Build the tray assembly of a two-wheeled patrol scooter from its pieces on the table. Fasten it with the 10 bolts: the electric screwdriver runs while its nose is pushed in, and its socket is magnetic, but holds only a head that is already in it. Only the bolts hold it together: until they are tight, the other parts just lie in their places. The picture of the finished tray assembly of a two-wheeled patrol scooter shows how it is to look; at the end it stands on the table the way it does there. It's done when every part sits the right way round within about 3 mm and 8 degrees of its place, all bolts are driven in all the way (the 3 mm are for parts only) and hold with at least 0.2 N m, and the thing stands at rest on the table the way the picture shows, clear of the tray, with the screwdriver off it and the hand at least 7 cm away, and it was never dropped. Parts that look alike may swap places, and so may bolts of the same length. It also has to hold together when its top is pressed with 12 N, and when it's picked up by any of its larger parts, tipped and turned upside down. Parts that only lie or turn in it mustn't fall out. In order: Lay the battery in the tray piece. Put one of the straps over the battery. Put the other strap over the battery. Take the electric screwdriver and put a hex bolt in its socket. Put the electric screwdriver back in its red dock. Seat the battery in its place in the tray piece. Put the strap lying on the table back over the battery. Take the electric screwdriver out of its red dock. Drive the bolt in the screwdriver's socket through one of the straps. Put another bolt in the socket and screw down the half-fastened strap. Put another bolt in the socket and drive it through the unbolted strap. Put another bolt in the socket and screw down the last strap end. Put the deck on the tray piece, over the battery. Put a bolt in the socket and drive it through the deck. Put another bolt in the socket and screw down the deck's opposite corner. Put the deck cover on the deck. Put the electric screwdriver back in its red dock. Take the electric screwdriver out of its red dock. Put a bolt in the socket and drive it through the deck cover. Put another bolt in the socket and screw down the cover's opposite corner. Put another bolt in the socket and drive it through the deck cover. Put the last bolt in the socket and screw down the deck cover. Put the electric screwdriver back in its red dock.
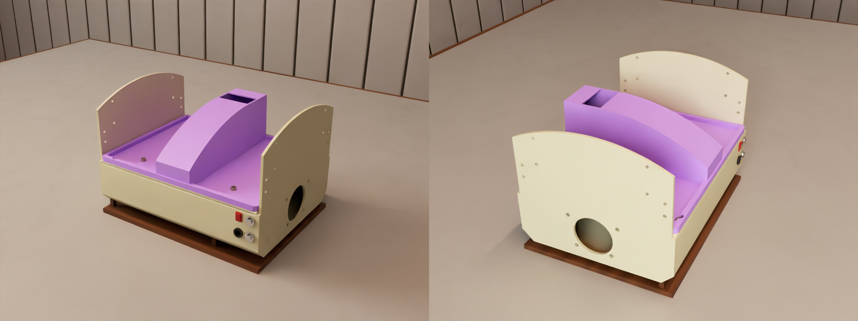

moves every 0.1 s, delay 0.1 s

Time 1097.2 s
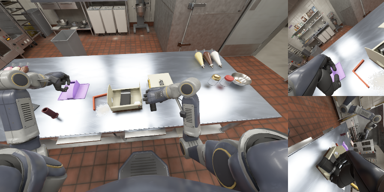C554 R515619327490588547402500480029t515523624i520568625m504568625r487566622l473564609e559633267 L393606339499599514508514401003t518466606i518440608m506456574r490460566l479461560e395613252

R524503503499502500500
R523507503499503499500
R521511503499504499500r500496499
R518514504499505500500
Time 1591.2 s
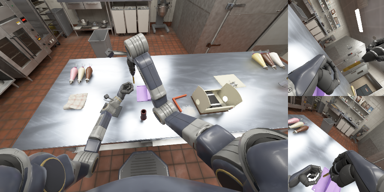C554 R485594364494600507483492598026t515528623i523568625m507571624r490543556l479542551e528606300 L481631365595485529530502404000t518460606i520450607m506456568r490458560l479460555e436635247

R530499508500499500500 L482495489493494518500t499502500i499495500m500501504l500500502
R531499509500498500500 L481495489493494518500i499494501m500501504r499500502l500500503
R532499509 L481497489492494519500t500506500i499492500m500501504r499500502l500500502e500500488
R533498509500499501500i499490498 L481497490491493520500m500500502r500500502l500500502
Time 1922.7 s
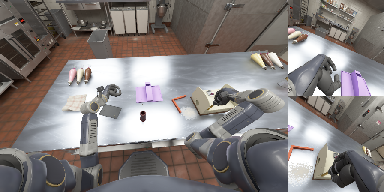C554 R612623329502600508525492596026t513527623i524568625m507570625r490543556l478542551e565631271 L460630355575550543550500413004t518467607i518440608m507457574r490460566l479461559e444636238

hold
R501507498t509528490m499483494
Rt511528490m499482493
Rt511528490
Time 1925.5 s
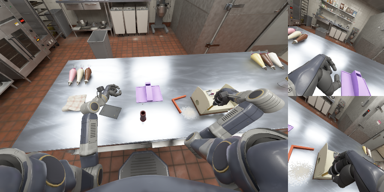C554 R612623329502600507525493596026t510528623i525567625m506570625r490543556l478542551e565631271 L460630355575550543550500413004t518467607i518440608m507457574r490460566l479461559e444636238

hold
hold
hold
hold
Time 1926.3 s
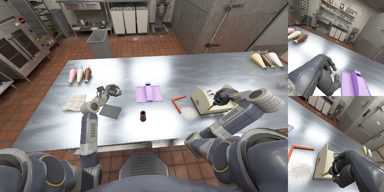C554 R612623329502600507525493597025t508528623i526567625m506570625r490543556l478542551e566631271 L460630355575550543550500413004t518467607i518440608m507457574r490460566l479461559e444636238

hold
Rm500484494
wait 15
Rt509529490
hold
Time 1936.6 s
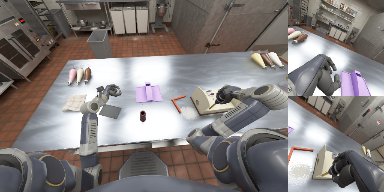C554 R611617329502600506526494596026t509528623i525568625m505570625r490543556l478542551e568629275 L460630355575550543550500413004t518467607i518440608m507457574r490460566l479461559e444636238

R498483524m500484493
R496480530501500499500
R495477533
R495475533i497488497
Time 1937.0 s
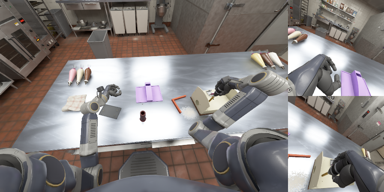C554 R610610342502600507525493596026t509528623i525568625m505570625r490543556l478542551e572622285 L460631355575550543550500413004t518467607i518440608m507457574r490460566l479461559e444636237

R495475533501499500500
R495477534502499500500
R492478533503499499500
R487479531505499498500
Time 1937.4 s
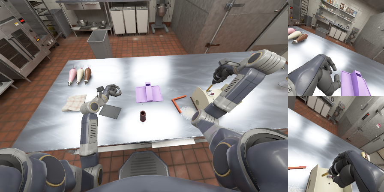C554 R607600358502600508524491597026t509528623i525568625m505570625r490543556l478542551e574614295 L460630355575550543550500413004t518467607i518440608m507457574r490460566l479461559e444636237

R479485525510497498500
R471494519515495497500
R474502515513495497500
R482508511509497498500
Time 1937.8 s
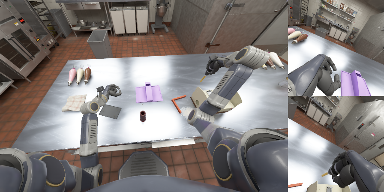C554 R598597369505597525518474595026t509528623i525568625m505570625r490543556l478542551e568617294 L460630355575550543550500413004t518467607i518440608m507457574r490460566l479461559e444636237

R491506506
R497502501
hold
R500498498501499500500
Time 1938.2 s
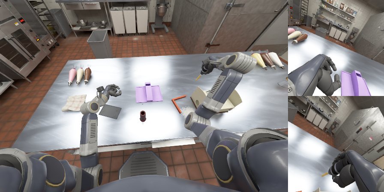C554 R595600371505596529517471594026t509528623i525568625m505570625r490543556l478542551e566619292 L460630355575550543550500413004t518467607i518440608m507457574r490460566l479461559e444636237

hold
R500498499500500500500
hold
hold
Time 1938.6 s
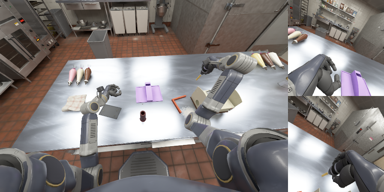C554 R595599371505595529516470594026t508528623i525568625m505570625r490543556l478542551e566619292 L460630355575550543550500413004t518467607i518440608m507457574r490460566l479461559e444636237

R499498498
R499498498
B500497496
B499487483
B498474465
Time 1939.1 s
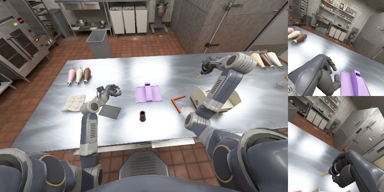C554 R596599371505595529516470594026t509528623i525568625m505570625r490543556l478542551e568619292 L461631355575549543550499413004t518467607i518440608m507457574r490460566l479461559e446636237

B497464452
B496461447
B496464451
B497473464
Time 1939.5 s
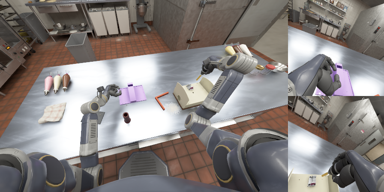C554 R595600370504596529516470594026t508528623i525568625m505570625r490543556l478542551e564619291 L460630354575550543550500413004t518467607i518440608m507457574r490460566l479461559e442636237

B499487482
Rt505528490 B501493488
B503486477
B504473460
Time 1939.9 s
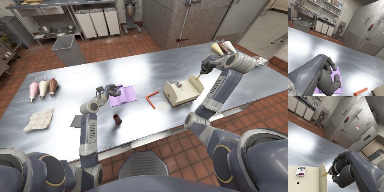C554 R595598371506595530515470594026t508528623i525568625m505570625r490543556l478542551e569619292 L461631355575549544550499414004t518467607i518440608m507457574r490460566l479461559e447636238

B504464449
B504462447
B504467453
B503478468
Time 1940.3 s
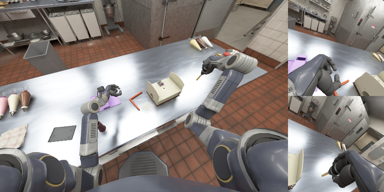C554 R595600370504596529516471594026t508528623i525568625m505570625r490543556l478542551e563619291 L459630354575551543550500413004t518467607i518440608m507457574r490460566l479461559e441636236

Ri498488496 B501492487
hold
hold
hold
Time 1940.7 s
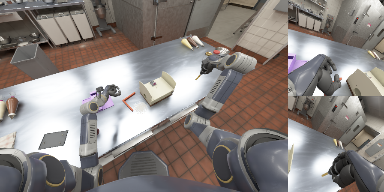C554 R595599371505595530516470594026t508528623i525567625m505570625r490543556l478542551e567619292 L460631355575549544550500414004t518467607i518440608m507457574r490460566l479461559e445636238

hold
hold
hold
hold
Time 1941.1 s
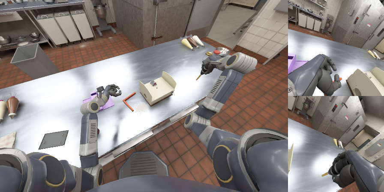C554 R595600371505595529516470594026t508528623i525567625m505570625r490543556l478542551e565619292 L460630355575550543550500413004t518467607i518440608m507457574r490460566l479461559e443636237

hold
hold
hold
hold
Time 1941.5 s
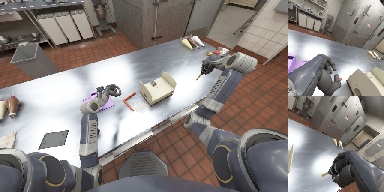C554 R595599371505595529516470594026t508528623i525567625m505570625r490543556l478542551e566619292 L460630355575550543550500413004t518467607i518440608m507457574r490460566l479461559e444636237

hold
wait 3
Lt500503504i499496506m499500504r500500501
Lt500515514i498482515m499498519r500501514l500501504
Rt506528490 Lt499530517i500466516m498478541r498489539l500499526
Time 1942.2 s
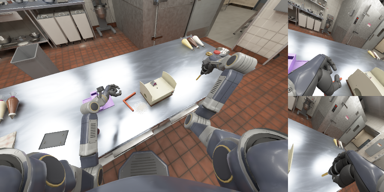C554 R595599371505595529516470594026t508528623i525567625m505570625r490543556l478542551e566619292 L460630355575550543550500413012t518472613i517433616m506457581r490461570l479462560e444636237

Lt500538511i502463508m497445544r497456553l497476546
Lt499529503i505474500m499447528r496440540l492441539
Lt498515499m500462508r500451515l493438515
Lt498506499m501483500r501473500
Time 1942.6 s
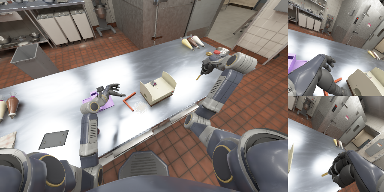C554 R595599371505595529516470594026t508528623i525567625m505570625r490543556l478542551e566619292 L460630355575550543550500413096t516510624i521395624m504402626r487406624l472410609e444636237

Li500499500r501487498l499485493
Ll500495497
Lm500499500
hold
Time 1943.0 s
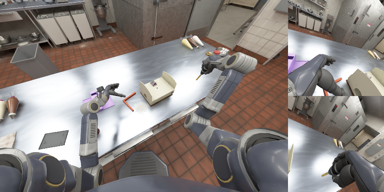C554 R595599371505595529516470594026t508528623i525567625m505570625r490543556l478542551e566619292 L460630355575550543550500413096t515512623i521394624m504394625r488393622l473398604e444636237

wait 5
L495500499499504502500
L488501500497510506500
L479502501496517511500t500497501i500502501m500501500r500503500l499499500
L471503501495524515500t500486503i500508502m500504500
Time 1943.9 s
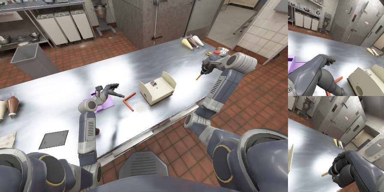C554 R595599371505595529516470594026t508528623i525567625m505570625r490543556l478542551e566619292 L457631355576556533540500409096t515512623i521394624m504394625r488393622l473398604e437635244

L467504500495528517500t500472505i500514504m500508501
L467505498497529519500t500502499i500499500m500501500
L468505497500529519500t500508498i500497499m500499500r500504499l501503501
L469504498502529519500t500504499i500500499m499500500
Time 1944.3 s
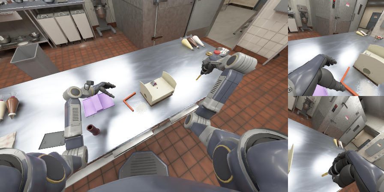C554 R595599371505595529516470594026t508528623i525567625m505570625r490543556l478542551e566619291 L442635353564577499499500400085t515500626i521401626m504398626r488396622l472398603e419627259

L469504498504528519500t500483502i500509502m500505500
L469505498506528518500t501467501i500515501m500509500
L470506497508528517500i500510501r500503500l500502502
L471506496510529516500t501476496i500510499m500507500e481480511
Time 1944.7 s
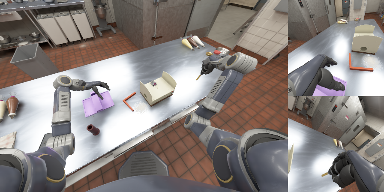C554 R595599371505595529516470594026t508528623i525567625m505570625r490543556l478542551e566619291 L427638352535592483456500410055t515480627i521417629m504404626r488400621l472401604e408617268

L470506496512529516500t499518498i500496497m500512500r500516501l500511504
L470506495513528514500t499527499i500489497m500502500r500506500l500505502
L474506495513525511500t499528499i500485497m500496499r499500500l500501501
Rt506528490 L479505496511521508500m500493500r500495500l500497499
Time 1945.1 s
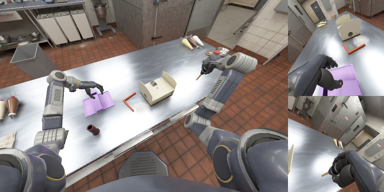C554 R595599371505595529516470594026t508528623i525567625m505570625r490543556l478542551e566619291 L413641351508599491422500437064t515491625i521413627m504412626r488410622l472408608e402611269

L486503497507514506500m500497500r500497500
L494501499l500499500
L499500499501501500500l500501500
Ll500500501
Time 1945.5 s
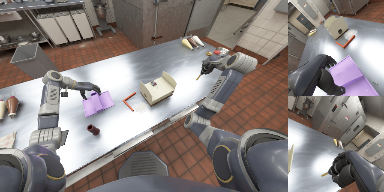C554 R595599371505595529516470594026t508528623i525567625m505570625r490543556l478542551e566619291 L408643351500600499413500451078t515499624i521407625m504407625r488406622l472405607e401610270

Ll500499500
Ll501501501
Ll501500500
Ll500499500
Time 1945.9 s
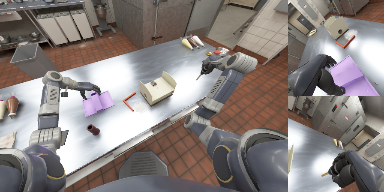C554 R595599371505595529516470594026t508528623i525567625m505570625r490543556l478542551e566619291 L408643350500600500413500452078t515500624i521407625m504407625r488406622l473406607e401610269

Ll499499500
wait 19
L500500499
L501506498
L501514498500499501500
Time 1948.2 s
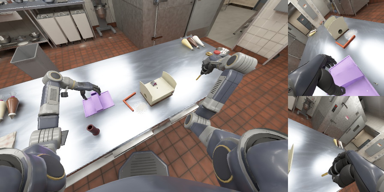C554 R595599371505595529516470594026t508528623i525567625m505570625r490543556l478542551e566619291 L408644350500600500413500451078t515500624i521407625m504407625r488406622l472406607e401611269

L501522497
L501527497
L501526497
L501522498
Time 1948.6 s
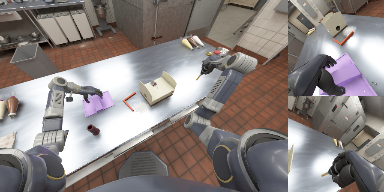C554 R595599371505595529516470594026t508528623i525567625m505570625r490543556l478542551e566619291 L408655350500600499413499451078t515500624i521407625m504407625r488406622l472406607e404614267

L501517499
L501512499
L500506499
hold
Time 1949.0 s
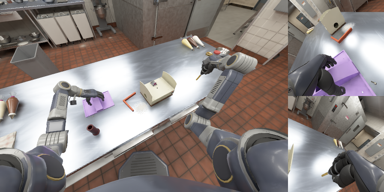C554 R595599371505595529516470594026t508528623i525567625m505570625r490543556l478542551e566619291 L408661350500600500413499451078t515500624i521407625m504407625r488406622l472406607e405615267

hold
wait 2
Rt507528490
hold
Lt500493500i500508500m500506500r500507500l501505502
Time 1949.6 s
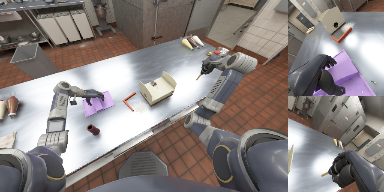C554 R595599371505595529516470594026t509528623i525568625m505570625r490543556l478542551e566619291 L408661350500600500413499451078t515500624i521407625m504407625r488406622l472406607e405615267

Lt500488500i500512500m500512500r500512500l501510502
Rt505529490 Lt500495500i500501500m500503500r500506500l500507502
Lt501491500i500504500m500502499r500506500l500505500
Lt501482498i500510499m500504499l500502500
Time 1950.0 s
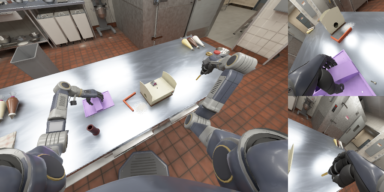C554 R595599371505595529516470594026t509528623i525568625m505570625r490543556l478542551e566619291 L408661350500600500413499451062t515490624i521413625m504413625r488415622l472415610e405615267

Lt502473496i500517499m500509499
Rt505528489 Lt501478496i500514499m500509500r500505500l500503500
Lt499509501i500498501m500500501r500501500l500501500
Lt499512501r500499500
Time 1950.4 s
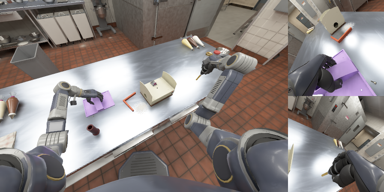C554 R595599371505595529516470594026t509528623i525568625m505570625r490543556l478542551e566619291 L408661350500600500413500451044t516479624i521421625m504420625r488420622l473418610e405615267

Lt499513500
Rt509529488i496483495m500483494 Lt500504500r500499500l500499500
Rt510529489 Lt500499500
Lt500494500i500505500m500505500r500505500l500503500
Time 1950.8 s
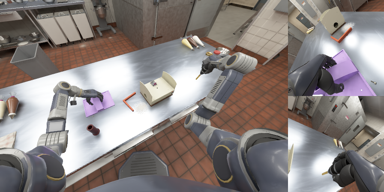C554 R595599371505595529516470594022t510530623i525568625m505568625r490543556l478542551e566619291 L408661350500600500413499451055t515489624i521419626m504419626r488418622l472417610e405615267

Rm501484494 Lt500494500
Rt505531487i497483495m501484494 Lt500495500i500506500m500506500r500505500l500503500
Lt500496500i500507500m500500499r500505500l500503500
Ri497482495m500484493 Lt500501500i500502500m500499500r500505500l500503500
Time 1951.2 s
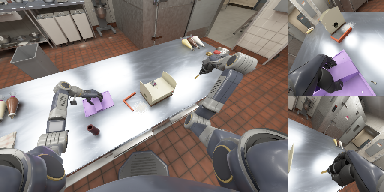C554 R595599371505595529516470594020t511532623i525567625m506567626r490543556l478542551e566619291 L408661350500600500413499451044t515484624i521425626m504424625r488424622l472421610e405615267

Rt507530488m500483493 Lt501492499i500505499m500503499l500508500
Rm500482492 Lt501482497i500510498m500507499l500507500
Rt509530488i496481494 Lt502474493i500514496m500509498r500504499
Lt502475494i500513497r500504499l500501500
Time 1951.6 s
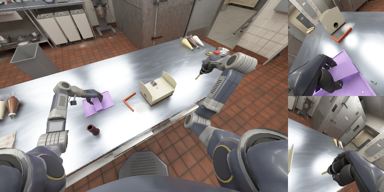C554 R595599371505595529516470594018t510533623i526567626m506565626r490543556l478542551e566619291 L408661350500600500413499451038t515480624i521429625m504426625r488427622l472427610e405615267

Lt502475493i500514496m500509498l500501500
hold
hold
Rt507529488i494478493 Lt501476494i499514497
